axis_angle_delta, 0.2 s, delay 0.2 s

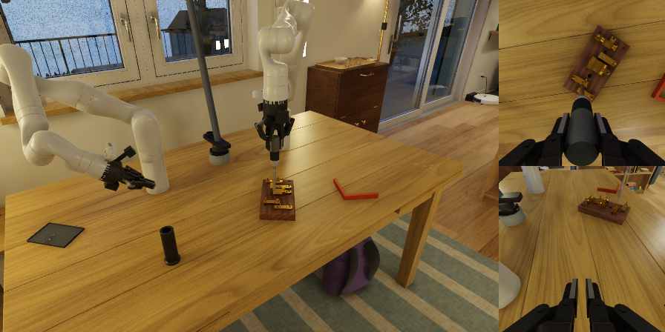R 259 -412 155, 11 79 -60, 99 -14 0, 10. L 468 -40 271, 1 -1 -100, 15 99 -1, 31. Camera 1185 -617 687, -73 49 -48, 57 82 -3

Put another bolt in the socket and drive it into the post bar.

right position: -3.2 -9.0 -1.2; rotation: -0.96 0.17 -0.23 15.8
left position: 0.0 0.0 -2.3; rotation: 0.60 -0.80 0.08 0.2; gripper: 0.0
